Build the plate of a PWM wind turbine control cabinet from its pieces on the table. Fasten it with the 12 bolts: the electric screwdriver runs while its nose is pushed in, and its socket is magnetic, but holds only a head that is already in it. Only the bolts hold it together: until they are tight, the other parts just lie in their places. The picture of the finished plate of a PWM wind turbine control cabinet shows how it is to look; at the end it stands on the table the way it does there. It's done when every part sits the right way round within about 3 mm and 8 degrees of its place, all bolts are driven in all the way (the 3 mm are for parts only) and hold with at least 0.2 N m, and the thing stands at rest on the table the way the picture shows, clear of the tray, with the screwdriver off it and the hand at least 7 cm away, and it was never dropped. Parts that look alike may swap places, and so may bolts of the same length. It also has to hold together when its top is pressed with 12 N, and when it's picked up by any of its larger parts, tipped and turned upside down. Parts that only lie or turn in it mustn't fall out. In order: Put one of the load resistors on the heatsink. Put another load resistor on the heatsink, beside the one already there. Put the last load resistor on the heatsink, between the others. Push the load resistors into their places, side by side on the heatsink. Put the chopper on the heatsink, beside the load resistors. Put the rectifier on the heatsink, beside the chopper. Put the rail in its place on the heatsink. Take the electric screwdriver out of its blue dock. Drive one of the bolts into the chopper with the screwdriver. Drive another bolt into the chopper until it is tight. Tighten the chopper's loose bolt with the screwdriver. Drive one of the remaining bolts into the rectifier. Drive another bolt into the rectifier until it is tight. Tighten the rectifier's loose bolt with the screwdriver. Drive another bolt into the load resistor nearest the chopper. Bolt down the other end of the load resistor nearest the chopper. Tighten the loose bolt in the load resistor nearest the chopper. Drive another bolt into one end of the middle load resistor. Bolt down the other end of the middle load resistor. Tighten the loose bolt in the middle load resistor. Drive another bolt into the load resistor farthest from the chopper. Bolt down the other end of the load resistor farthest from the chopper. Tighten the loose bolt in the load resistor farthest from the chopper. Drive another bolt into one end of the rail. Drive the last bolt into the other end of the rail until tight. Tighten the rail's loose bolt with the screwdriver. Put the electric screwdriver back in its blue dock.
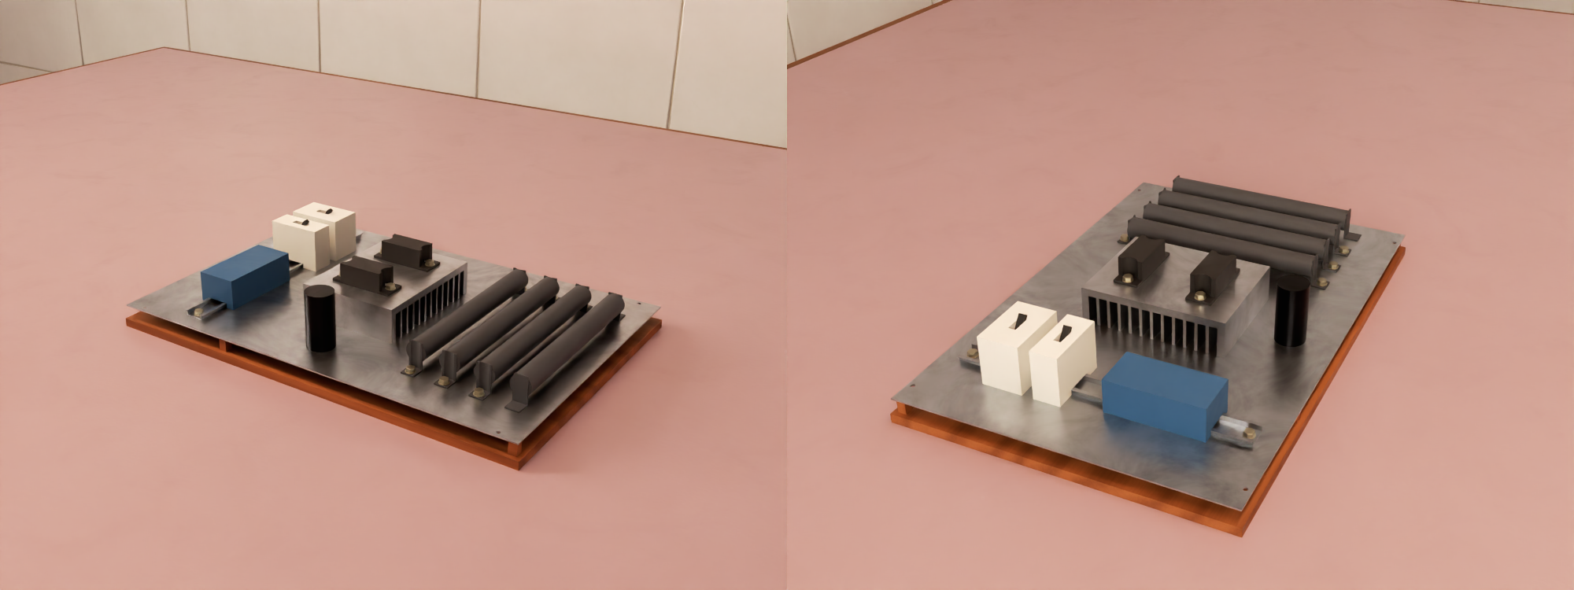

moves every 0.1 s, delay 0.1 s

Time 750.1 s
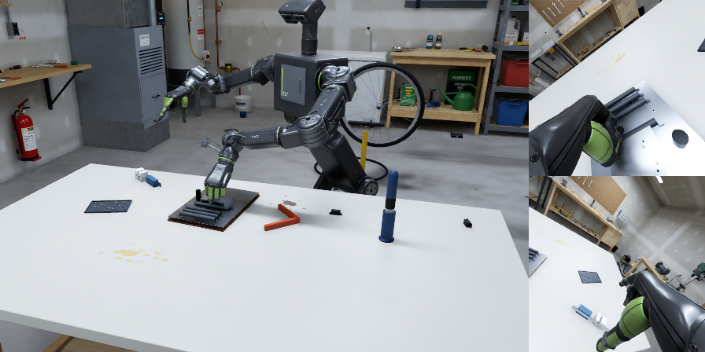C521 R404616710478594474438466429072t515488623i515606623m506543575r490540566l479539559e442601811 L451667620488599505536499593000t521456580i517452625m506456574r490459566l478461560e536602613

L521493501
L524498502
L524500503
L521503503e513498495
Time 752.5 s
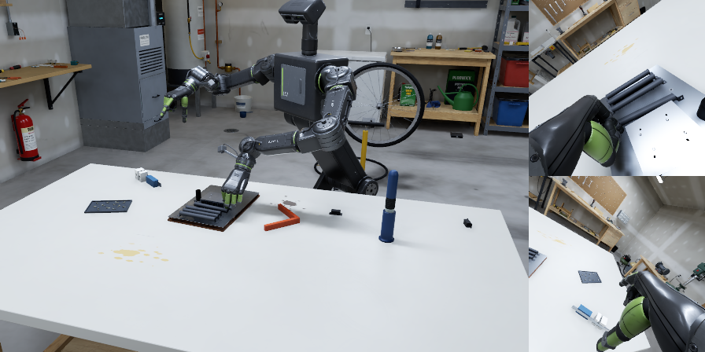C521 R404616710478594474438466429072t515488623i515606623m506543575r490540566l479539559e442601811 L464672617487599505536500593000t521456580i517453624m506456574r490459566l478461560e548603609

hold
Li500498501
L502497501i500498501
L503495502
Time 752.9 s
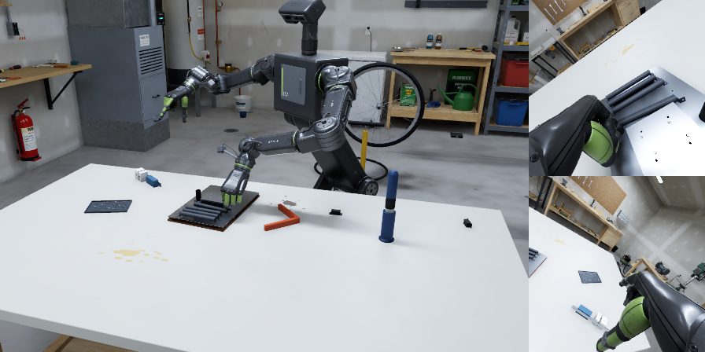C521 R404616710478594474438466429072t515488623i515606623m506543575r490540566l479539559e442601811 L464672617487599505536500593000t521456580i518454624m506456574r490459566l478461560e548603609

L504492501
L506489500
L507486498e505490496
L506488498
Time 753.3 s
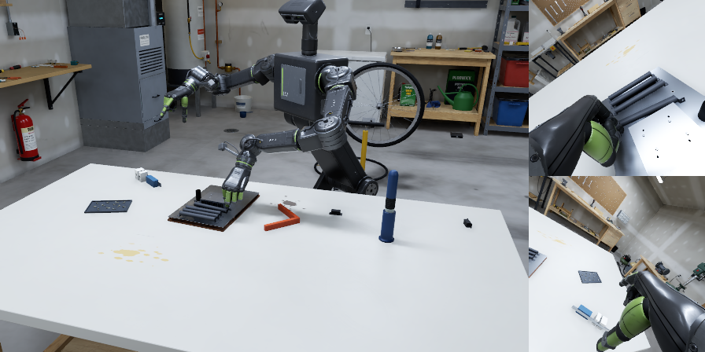C521 R404616710478594474438466429072t515488623i515606623m506543575r490540566l479539559e442601811 L465669617487599505536500593000t521456580i518452625m506456574r490459566l478461560e550602608

L503493499
hold
hold
hold
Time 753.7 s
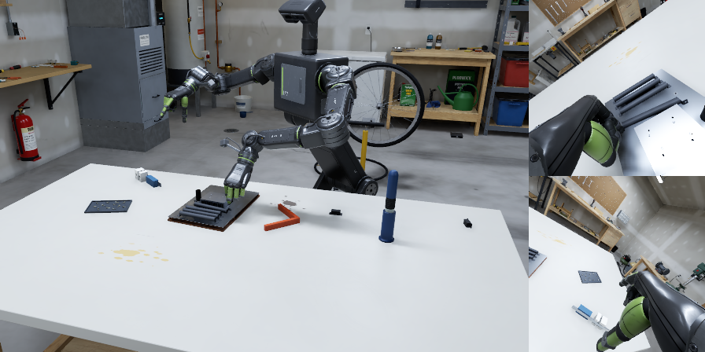C521 R404616710478594474438466429072t515488623i515606623m506543575r490540566l479539559e443601811 L467666616487599505536500593000t521456580i518452625m506456574r490459566l478461560e551599607

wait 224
L502499499
L503500495
L504501492
L504502492
L503502494
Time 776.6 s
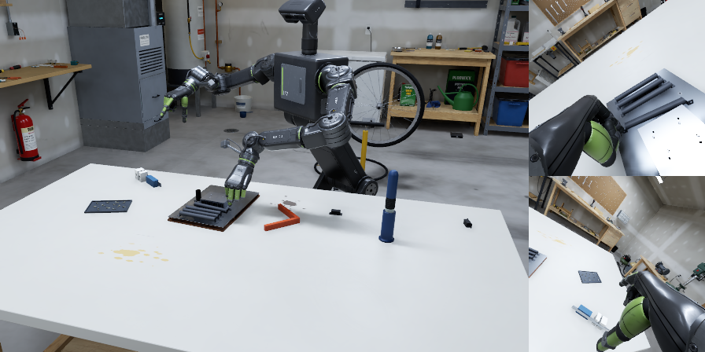C521 R404616710478594474438466429072t515488623i515606623m506543575r490540566l479539559e443601811 L468667614487599505536500593000t521456580i518452625m506456574r490459566l478461560e552599607

L502502497
L501502499
L501502500
L501501501
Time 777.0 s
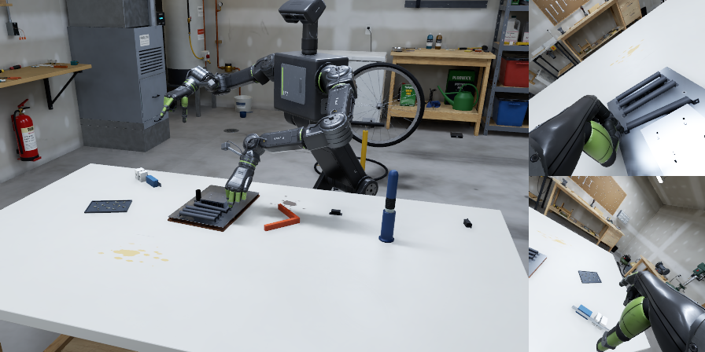C521 R404616710478594474438466429072t515488623i515606623m506543575r490540566l479539559e443601811 L468668613487599505536500593000t521456580i518452625m506456574r490459566l478461560e553599607

L501501501
L501501501
L501501501
hold
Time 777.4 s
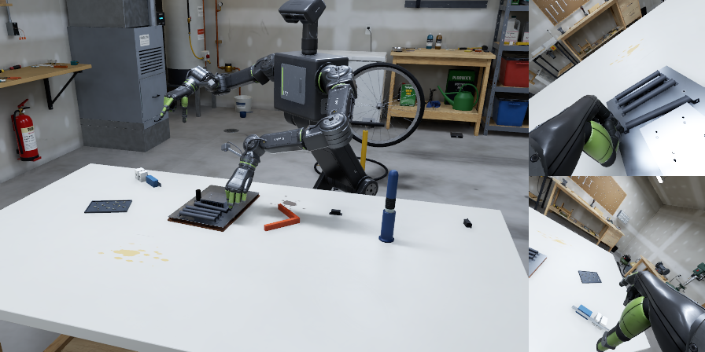C521 R404616710478594474438466429072t515488623i515606623m506543575r490540566l479539559e443601811 L468669613487599505536500593000t521456580i518452625m506456574r490459566l478461560e553600607

L501500502
L502501502
L502501502
L502500501
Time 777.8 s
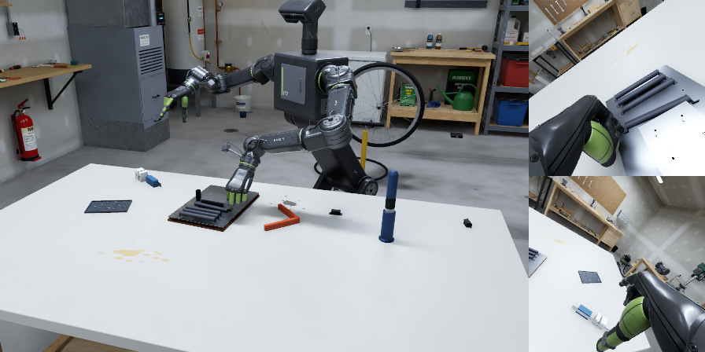C521 R404616710478594474438466429072t515488623i515606623m506543575r490540566l479539559e443601811 L468670614487599505536500593000t521456580i518452625m506456574r490459566l478461560e553600607

L502500502
hold
L502501501
L501501501
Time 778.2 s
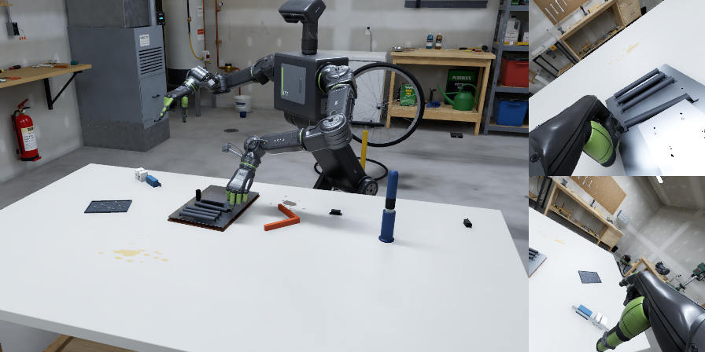C521 R404616710478594474438466429072t515488623i515606623m506543575r490540566l479539559e443601811 L469670614487599505536500593000t521456580i518452625m506456574r490459566l478461560e553601607

L501500502
hold
L501500501i499500500
hold
hold
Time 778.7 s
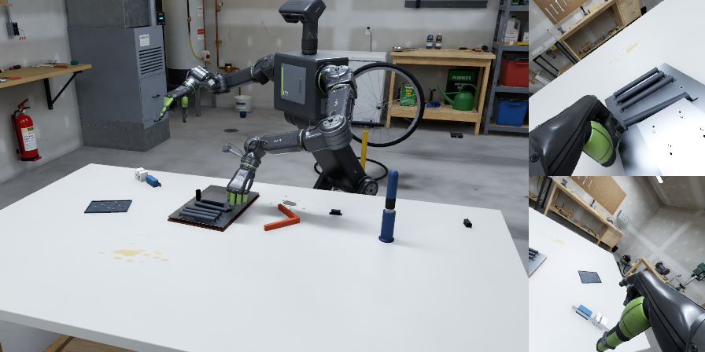C521 R404616710478594474438466429072t515488623i515606623m506543575r490540566l479539559e443601811 L469671615487599505536500593000t521456580i517452625m506456574r490459566l478461560e553601607

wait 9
L502500500
L502501500
hold
hold
L500499501
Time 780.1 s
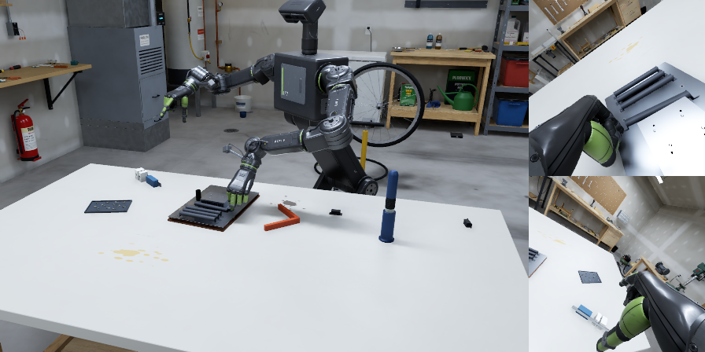C521 R404616710478594474438466429072t515488623i515606623m506543575r490540566l479539559e443601811 L469671615487599505536500593000t521456580i517452625m506456574r490459566l478461560e553601607

hold
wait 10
L501500500
hold
hold
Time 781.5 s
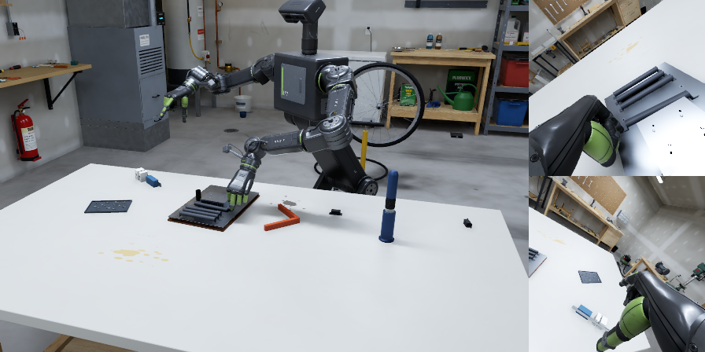C521 R404616710478594474438466429072t515488623i515606623m506543575r490540566l479539559e443601811 L469671615487599505536500593000t521456580i517452625m506456574r490459566l478461560e553601608

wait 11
L500500500
hold
hold
L501499501
hold
hold
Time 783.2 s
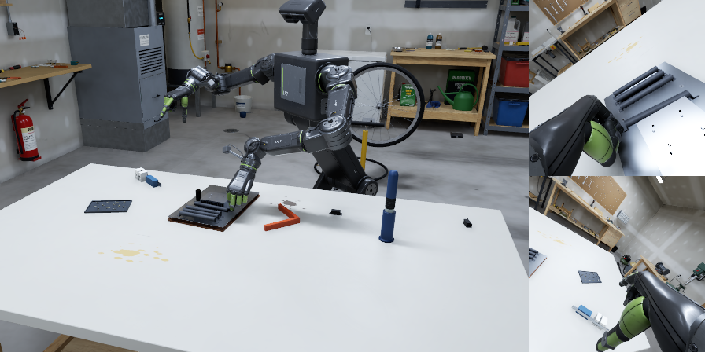C521 R404616710478594474438466429072t515488623i515606623m506543575r490540566l479539559e443601811 L469672615487599505536500593000t521456580i517452625m506456574r490459566l478461560e553602608

hold
hold
hold
hold
hold
hold
hold
hold
hold
hold
hold
Li500501500
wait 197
L501498500
L500497499
L500495499
L501493499i500499500
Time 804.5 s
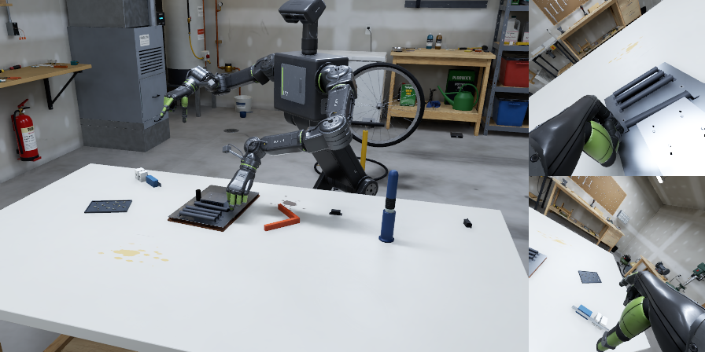C521 R404616710478594474438466429072t515488623i515606623m506543575r490540566l479539559e443601811 L469671614487599505536500593000t521456580i517453624m506456574r490459566l478461560e553601608

L500490500500501499500
L499488503499502497500
L498489506499503496500
L498492506498504496500
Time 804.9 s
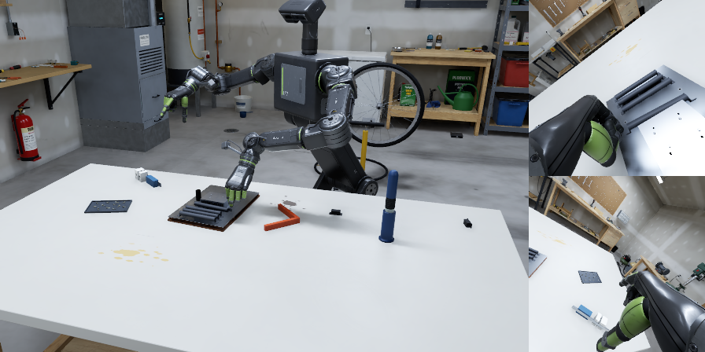C521 R404616710478594474438466429072t515488623i515606623m506543575r490540566l479539559e443601811 L468667615490599505538499592000t521456580i517452624m506456574r490459566l478461560e553600607

L498496505498503497500
hold
L501499500
hold
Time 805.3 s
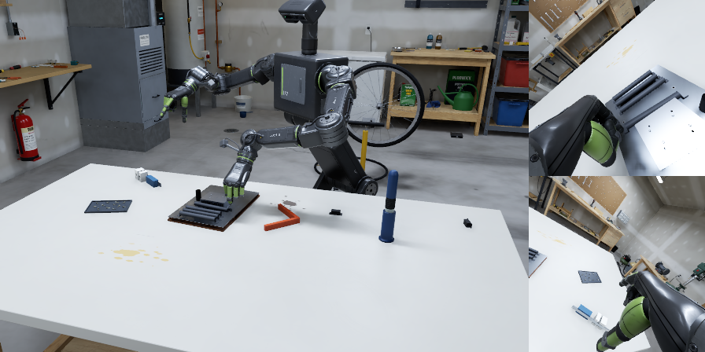C521 R404616710478594474438466429072t515488623i515606623m506543575r490540566l479539559e443601811 L468666617494600503541500591000t521456580i517452624m506456574r490459566l478461560e550599607

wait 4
Li500503499
Lt500500503i500499501
Lt499502518i498482504
Lt497520538i497460504
Lt495548539i499456501l501500500
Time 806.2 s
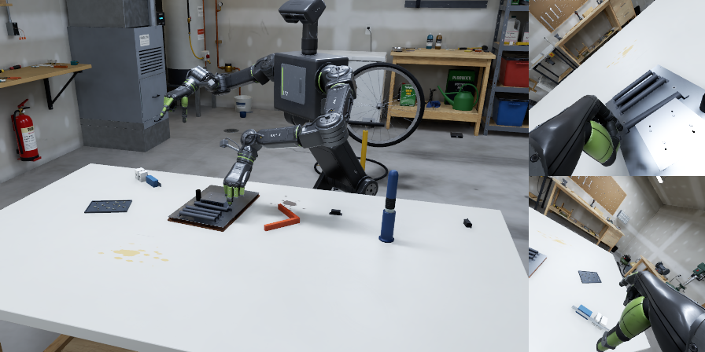C521 R404616710478594474438466429072t515488623i515606623m506543575r490540566l479539559e443601811 L468666617494600503541500591000t520457592i516441627m506456574r490459566l478461560e550599607

Lt495552522i500463495
Lt498533504i501478495
Lt499514498
Lt500506499i500494498
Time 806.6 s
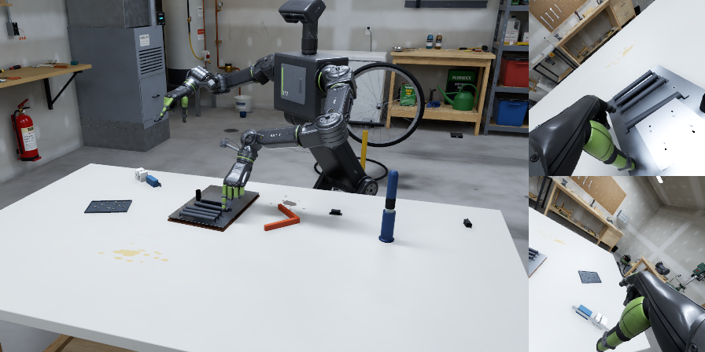C521 R404616710478594474438466429072t515488623i515606623m506543575r490540566l479539559e443601811 L468666617494600503541500591066t515508624i516399625m506456574r490459566l478461560e550599607

hold
hold
hold
hold
Lt500490502i500505501
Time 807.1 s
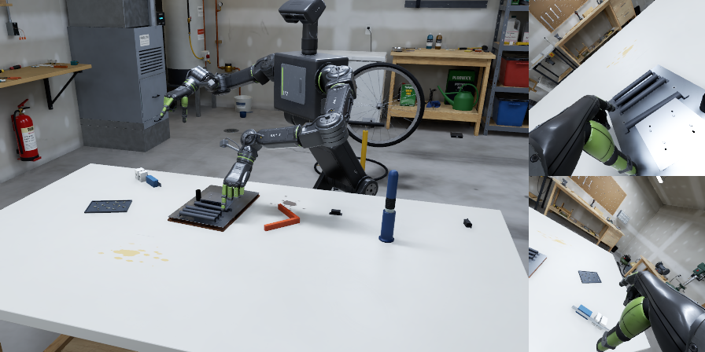C521 R404616710478594474438466429072t515488623i515606623m506543575r490540566l479539559e443601811 L468666617494600503541500591071t515513623i515397625m506456574r490459566l478461560e550599607

hold
Lt500492501i500504500
Lt499495500i499499499
Lt499496500
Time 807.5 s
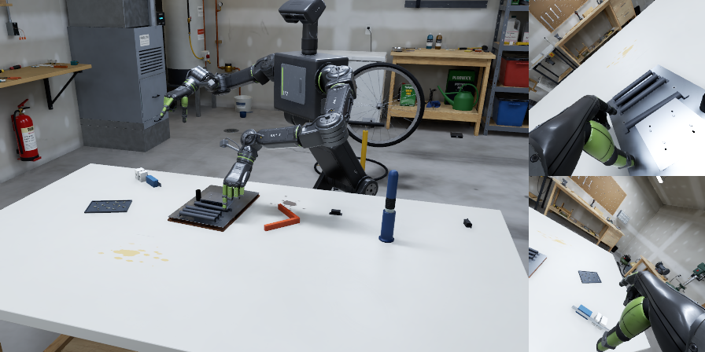C521 R404616710478594474438466429072t515488623i515606623m506543575r490540566l479539559e443601811 L468666617494600503541500591055t515502625i515407627m506456574r490459566l478461560e550599607

Lt500496500i500496498
Lt500496500i500496498
Lt500496500i500496498
Lt500496500i500491498
Lt500496500
Lt500496500
Lt500496500
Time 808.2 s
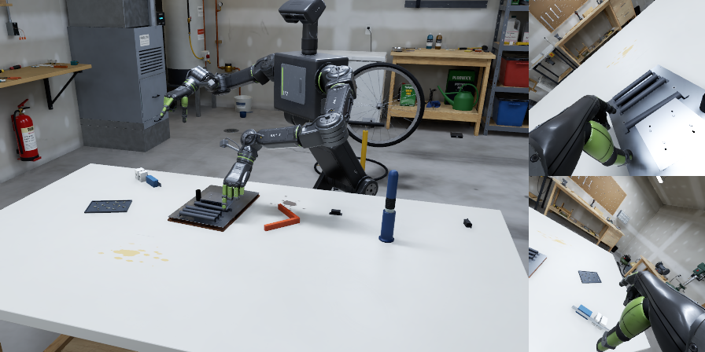C521 R404616710478594474438466429072t515488623i515606623m506543575r490540566l479539559e443601811 L468666617494600503541500591051t515494625i515401626m506456574r490459566l478461560e550599607

Lt500497500
Lt500497500
Lt500497500
Lt500497500
Lt500497500
hold
Lt500498500
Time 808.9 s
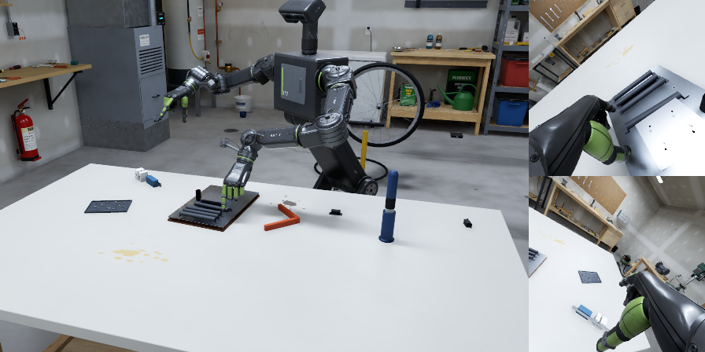C521 R404616710478594474438466429072t515488623i515606623m506543575r490540566l479539559e443601811 L468666617494600503541500591045t515487625i515399625m506456574r490459566l478461560e550599607

Lt500498500
hold
Lt500501500i500502501
Lt500495499i500508502m500500498r500500498l501500498
Lt500488499i500514503m500500497r500500497l501500497
Lt501485498i500516503m500500497r500500497
Lt501488498i500513501m500500497r500500497l501500497
